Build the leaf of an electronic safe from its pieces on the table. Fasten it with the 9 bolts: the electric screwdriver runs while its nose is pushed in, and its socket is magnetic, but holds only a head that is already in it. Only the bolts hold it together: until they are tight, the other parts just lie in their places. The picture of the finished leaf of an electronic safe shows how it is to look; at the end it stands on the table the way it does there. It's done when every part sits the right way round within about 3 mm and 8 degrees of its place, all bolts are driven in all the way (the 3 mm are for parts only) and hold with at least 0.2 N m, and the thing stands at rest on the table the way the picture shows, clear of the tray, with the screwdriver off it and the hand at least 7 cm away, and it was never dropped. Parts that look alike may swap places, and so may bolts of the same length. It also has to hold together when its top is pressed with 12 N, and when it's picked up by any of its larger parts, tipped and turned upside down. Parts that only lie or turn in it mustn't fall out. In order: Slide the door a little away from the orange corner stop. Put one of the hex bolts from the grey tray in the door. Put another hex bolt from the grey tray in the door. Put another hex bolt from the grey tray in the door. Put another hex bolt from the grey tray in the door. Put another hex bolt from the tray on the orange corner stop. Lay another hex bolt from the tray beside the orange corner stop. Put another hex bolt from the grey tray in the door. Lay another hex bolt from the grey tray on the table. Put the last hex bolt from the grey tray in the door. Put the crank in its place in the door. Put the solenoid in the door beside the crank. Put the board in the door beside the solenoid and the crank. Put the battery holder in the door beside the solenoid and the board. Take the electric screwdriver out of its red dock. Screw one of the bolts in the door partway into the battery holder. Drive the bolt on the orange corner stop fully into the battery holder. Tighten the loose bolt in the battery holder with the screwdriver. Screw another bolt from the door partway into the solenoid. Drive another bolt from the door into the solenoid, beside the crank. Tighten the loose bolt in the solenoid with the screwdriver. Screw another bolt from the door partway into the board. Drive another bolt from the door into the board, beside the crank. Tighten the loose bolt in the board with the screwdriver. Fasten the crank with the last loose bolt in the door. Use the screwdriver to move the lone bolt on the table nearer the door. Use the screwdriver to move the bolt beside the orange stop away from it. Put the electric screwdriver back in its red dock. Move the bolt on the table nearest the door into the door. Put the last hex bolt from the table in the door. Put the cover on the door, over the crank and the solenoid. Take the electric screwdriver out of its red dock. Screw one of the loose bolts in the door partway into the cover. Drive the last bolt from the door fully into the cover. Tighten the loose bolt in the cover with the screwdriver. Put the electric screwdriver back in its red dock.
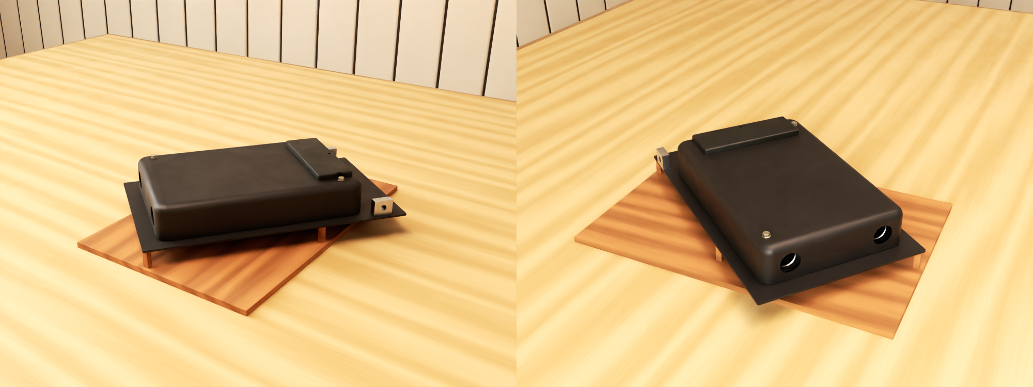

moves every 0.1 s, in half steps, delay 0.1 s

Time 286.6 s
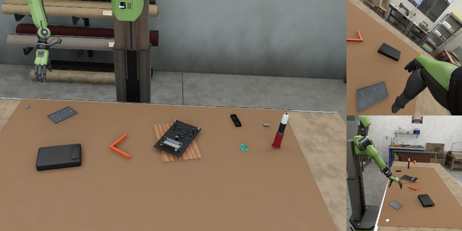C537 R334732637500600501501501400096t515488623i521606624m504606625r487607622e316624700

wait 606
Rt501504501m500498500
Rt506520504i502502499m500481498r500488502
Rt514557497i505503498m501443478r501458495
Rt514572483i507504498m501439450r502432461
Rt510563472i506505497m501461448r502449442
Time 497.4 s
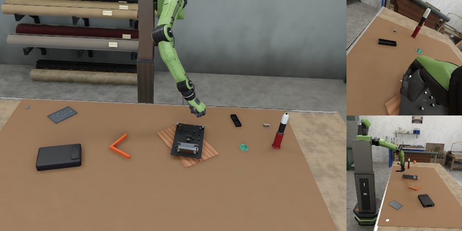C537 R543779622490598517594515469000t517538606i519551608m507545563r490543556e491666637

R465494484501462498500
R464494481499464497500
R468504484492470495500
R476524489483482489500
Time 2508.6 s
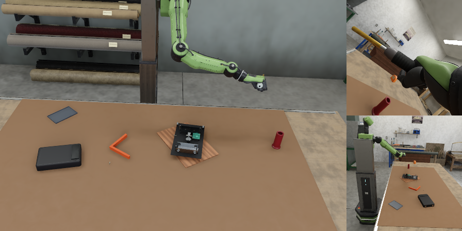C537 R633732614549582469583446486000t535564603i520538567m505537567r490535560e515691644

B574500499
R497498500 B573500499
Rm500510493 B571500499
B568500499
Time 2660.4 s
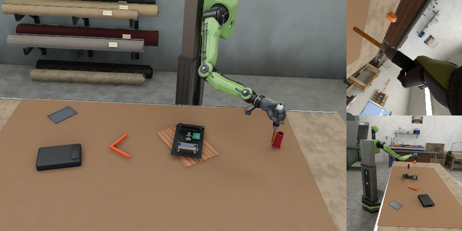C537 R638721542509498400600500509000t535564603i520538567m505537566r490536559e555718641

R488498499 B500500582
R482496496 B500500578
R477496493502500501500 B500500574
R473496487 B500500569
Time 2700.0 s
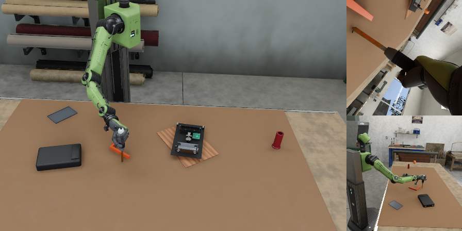C537 R445758529485506401599506486000t535564602i520538566m506537566r491536559e393741643

R512498495
R513498493
R513500493
R510498495
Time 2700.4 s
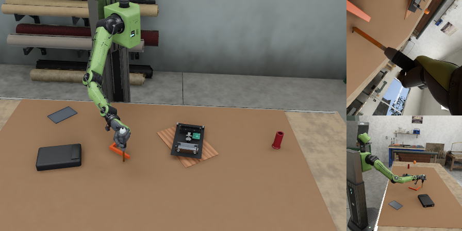C537 R447758529485506401599506486000t535564602i520538566m505537566r490536559e395741643

R510498495
R512498495
R512498495
R510496495
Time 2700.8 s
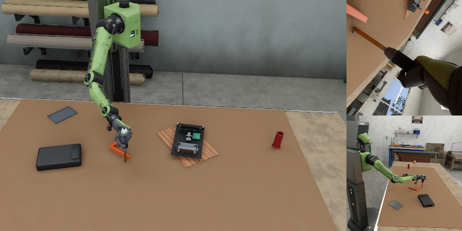C537 R449758529485506401599506485000t535564602i520538567m505537566r490536559e397742643

R508496497
R508498497m500510494
R510498499502500498500i501506492
R510498501
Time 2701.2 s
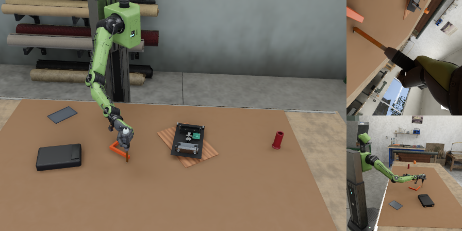C537 R451758529485506401599506485000t535564602i520539567m505537566r491536559e398742643

R512498501
R510498501
R508498503r499508494
R505498507500498500500
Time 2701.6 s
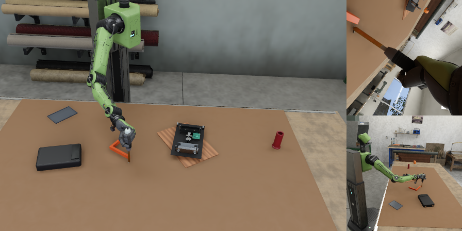C537 R453758529485507401599506485000t535564602i520538566m505537566r491535559e400742643

R507498509m500511495
R507500509
R507500509502498498500
R505500510
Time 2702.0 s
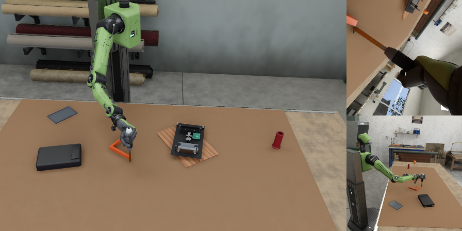C537 R454758530486506401599506486000t535564602i520538567m506537566r490536559e400743643

R505500510500498500500
R505500509500498500500
R505500510i500506492
R507500511502498498500
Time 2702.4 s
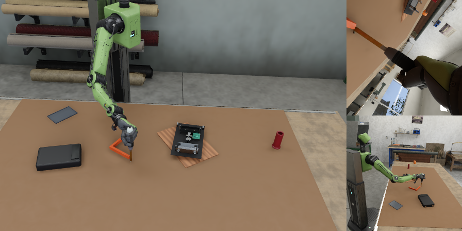C537 R455758531487506401599506488000t535564602i520538567m506537566r490536559e399743644

R507500511
R507500509500498500500
R505500509500498500500
R505502510
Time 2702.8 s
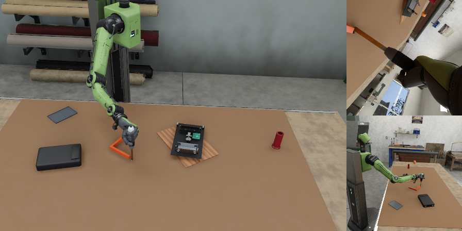C537 R456758533488506401599505489000t535564602i520539567m506537566r490536559e399744644

R507502511502498498500
R507500511
R509500509502498500500
R507500509r499508494
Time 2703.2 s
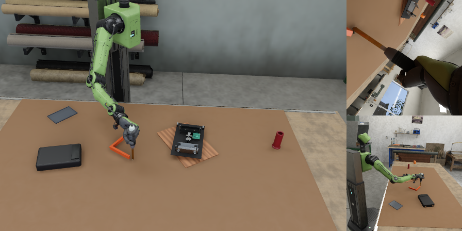C537 R458758535490506401599505490000t535564602i520539567m506537566r490536559e398745645

R507500509
R505500509500498498500
R503500508m500510494
R503500510500498500500
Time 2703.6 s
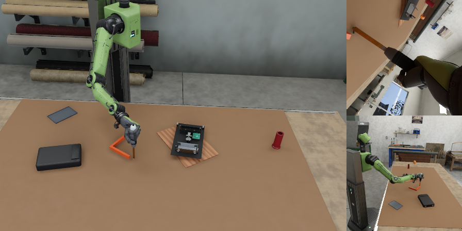C537 R459758536491506401599505491000t535564602i520539567m505537566r490536559e398745646

R503500510502498500500
R503500510r500508494
R501500510502498498500
R501500512500496500500
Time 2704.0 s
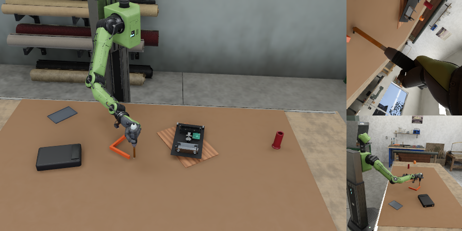C537 R460758538492506401600506492000t535564602i520539567m506537566r490536559e397746646

R501500514
R501500514502498500500
R501502512502498500500
R501502512
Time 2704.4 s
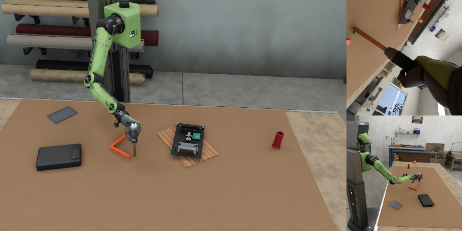C537 R460758540494506400600506494000t535564602i520539567m506537566r491536559e395746647

R501500508502498500500i501506491
hold
hold
Ri500506491
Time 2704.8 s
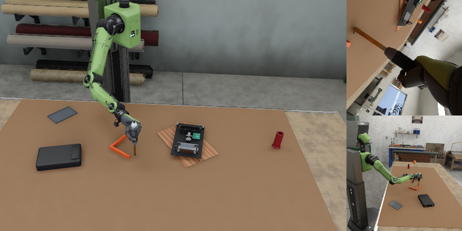C537 R460758541495506400600506495000t535564602i520538566m506537566r491536559e394746647

hold
R500500504
R501500506
R501500510502498500500r499508495
R503500512
R501500514502496500500
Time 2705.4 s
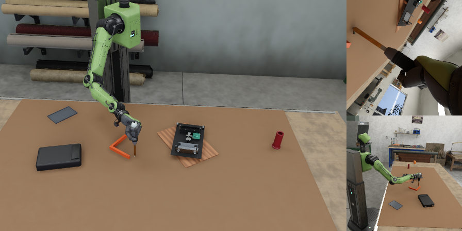C537 R460758541495506400600506496000t535564602i520538566m506537566r491536559e393746647

R501500514
R501500512500496500500
R503500512
R503500512502498500500
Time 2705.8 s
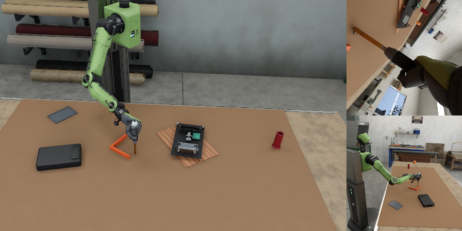C537 R461758543497506400600506498000t535564602i520538566m506537566r490536560e392746648

R501500512502498498500r499508494
R501500512502496498500
R501500512
R501500512i501506491
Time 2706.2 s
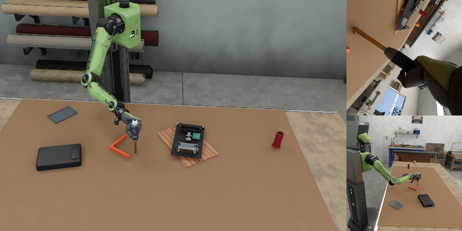C537 R461758545499506400600505499000t535564602i520538566m506537566r490536560e390747649

R501500512502498500500
R503500512500496500500
R503500512m499511495
R501500512
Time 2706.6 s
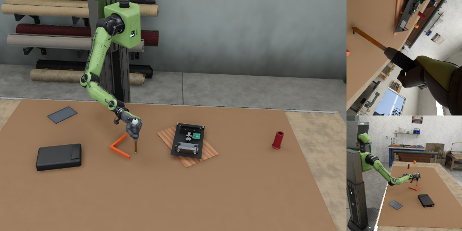C537 R462758547501506400600505501000t535564602i520538566m506537566r490536559e389747649

R501500512502498500500r500508494
R499500512
R499500512502498500500
R501500512500496500500
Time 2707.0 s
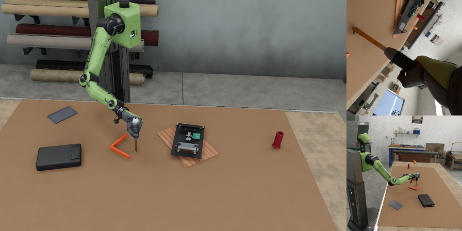C537 R462758549502506400600505503000t535564602i520538566m505537566r490536559e387747650

R501500512m500511494
R501500512502498500500
R501502512502498500500
R501502514502496500500
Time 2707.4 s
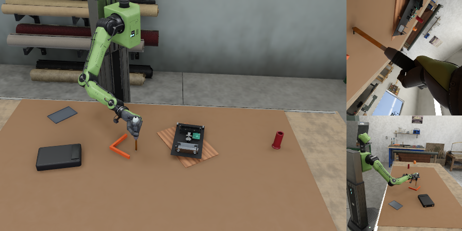C537 R462758551504506400600505505000t535564602i520538566m505537566r490536559e386747650

R501500514m501511494
R501500512502498500500
R501500510502498500500i500506491
R501500512502496500500
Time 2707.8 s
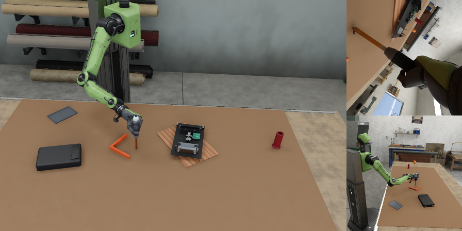C537 R463758553506506400600505507000t535564602i520538566m506537566r491536559e384747651

R501502512
R501502512
R501502510502496500500
R501502512m499511495
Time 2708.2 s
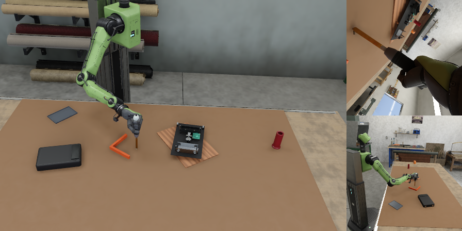C537 R463758555508507401600505508000t535564602i520538566m506537566r491536559e383747651

R501502510r499508494
R503502510502498500500
R503502512500496500500
R503502514
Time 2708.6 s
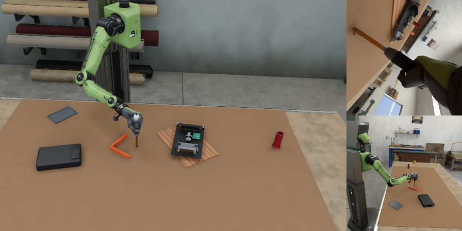C537 R463758557510506401599505510000t535564602i520538566m505537566r490536559e382746652

R501500512502498500500
R503502510502498500500
R503502510i501506491m500510494
R503502512502496500500
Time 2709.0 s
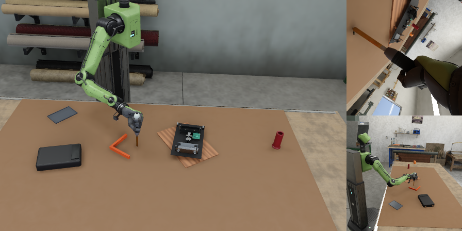C537 R464758559512506401599506512000t535564602i520538566m505537566r490536559e380746652

R501502512
R501502512502496500500
R501502512
R501502512502496500500
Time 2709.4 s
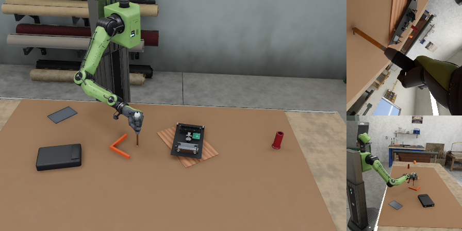C537 R465758561514506401599506515000t535564602i520538566m505537566r490536559e379746653

R501502512
R501502512
R503502512502498500500
R503502512502496498500
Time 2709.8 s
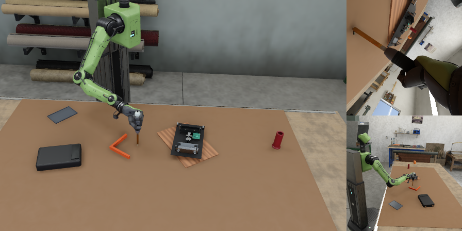C537 R465758563516506401599506516000t535564602i520538566m505537566r490536559e378746653

R503502512
R501500510502498500500
R501500510502498500500
R501502508m501511495
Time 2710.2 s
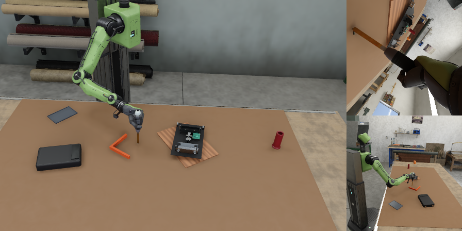C537 R465758565518507402598506518000t535564602i520538566m505537566r490536559e376746653

R501502510502496500500
R501502510r500508494
R503500510502496500500
R503500510
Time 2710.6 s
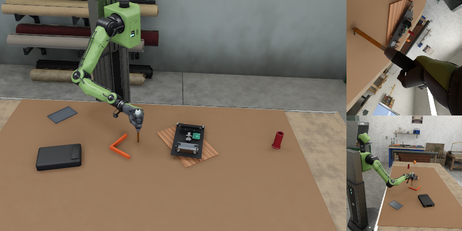C537 R466758567520507402598506520000t535564602i520538566m506537566r490536559e375745654

R503500512502496500500
R503502512m499511494
R503502512502496500500
R501502512
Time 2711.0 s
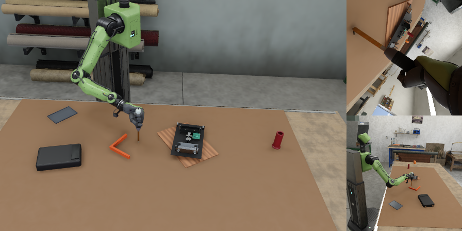C537 R466758569522507403597506522000t535564602i520538566m506537566r491536559e374745654

R501502510502496500500
R503502510
R503502510
R503502512502498500500
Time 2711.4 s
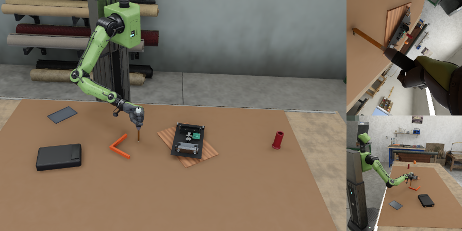C537 R467758571524506403597506524000t535564602i520538566m505537566r491536559e373745654

R503502512502496500500
R503502512i500506491
R503502512502496498500
R503502510
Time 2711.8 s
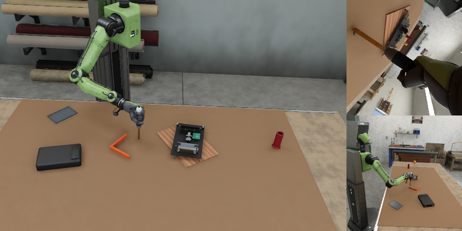C537 R467758573525507403596506526000t535564602i520538566m505537566r491536559e372744655

R503502510502498500500r499508494
R503502510502498500500
R503502512
R503500512502496500500
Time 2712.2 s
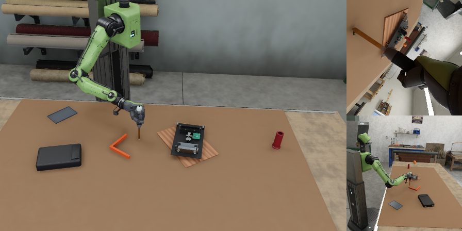C537 R468758575527507404596506528000t535564602i520538566m505537566r490536559e371744655

R503500510
R501502508
R501502510502498500500m501511494
R501502510502496500500
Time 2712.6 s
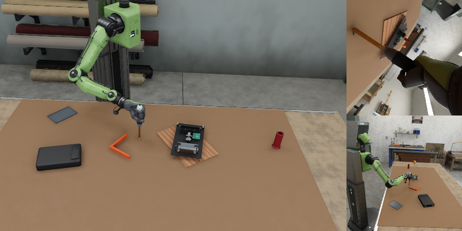C537 R468758577529507405595506529000t535564602i520538566m505537566r490536559e370744656

R503502512
R503502512502498500500
R503502512502496500500
R503500508
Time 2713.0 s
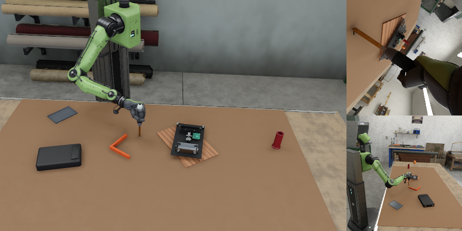C537 R469758580531507405595506531000t535564602i520538566m506537566r490536559e369744656

R501502506
Rm499511495
hold
hold
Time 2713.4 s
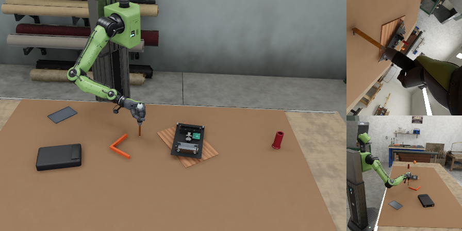C537 R469758581532507406594506533000t535564602i520538567m505537566r490536559e369743656

hold
Ri501506492
R502500504
R501500508502498500500
R503502510
R503502510500496498500
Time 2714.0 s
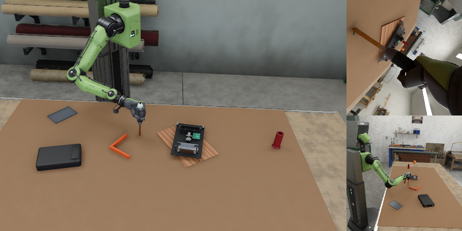C537 R469758582533507406594506534000t535564602i520538567m505537566r490536559e368743656

R503500510m501510494
R503500510502498500500
R503502510502498500500i501506491
R501502510
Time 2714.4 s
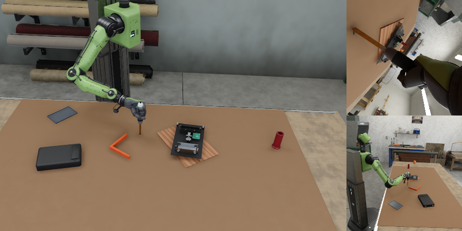C537 R470758584535507406593506535000t535564602i520538567m506537566r490536559e368743656

R501502510502498498500
R503502510502498498500
R503500512502498498500
R503500512502498500500
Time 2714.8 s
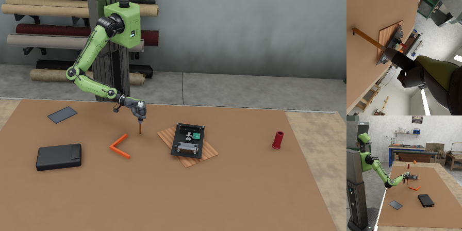C537 R470758585536507407593506537000t535564602i520538567m506537566r490536559e367743657

R503500512502498500500m499511494
R503502510500498500500i500506491
R503502510500496498500
R501500510
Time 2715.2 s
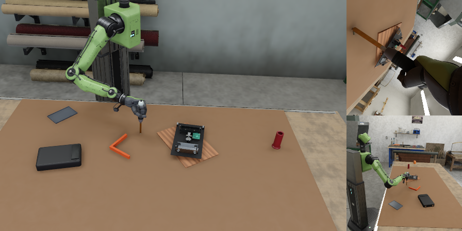C537 R470758588539507408592506539000t535564603i520538566m505537566r490536559e366743657

R501500508502498500500r500508494
R501502508502498500500
R503500510
R503500512502498500500
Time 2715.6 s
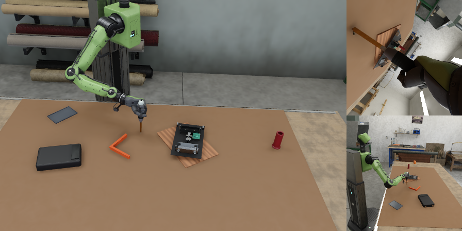C537 R471758589540507409591506540000t535564603i520538566m505537566r490536559e366742657

R503500512502498500500
R503500512
R503500512502498500500m501511495
R503500512
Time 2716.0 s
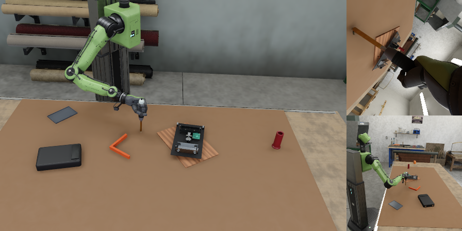C537 R471758592541507409591506541000t535564602i520538566m505537566r490536559e365742658

R503500510502498498500
R503500510502498498500
R503500510500496500500
R501498510
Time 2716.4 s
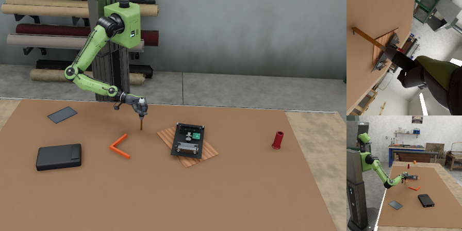C537 R472758594543507410590506543000t535564602i520538566m506537566r491536559e364742658

R501500510502498500500
R503500512
R503498512502498500500m499511494
R503498512
